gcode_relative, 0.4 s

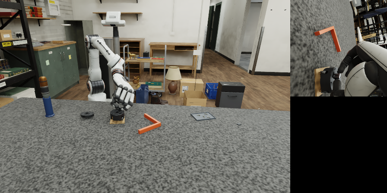R 590 320 59, 50 -27 -82, 56 83 7, 9, tips 24 45 155, 25 89 157, 9 62 105, -14 57 94, -30 56 84. Base. Camera 1463 557 487, -93 -10 -36, -11 99 1

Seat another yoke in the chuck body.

G91 G1 X0.0 Y0.0 Z0.0 A0.0 B0.0 C0.0 S5.0
M100 (thumb) 0.0 4.3 0.0
M100 (index) 0.1 -4.4 -0.7
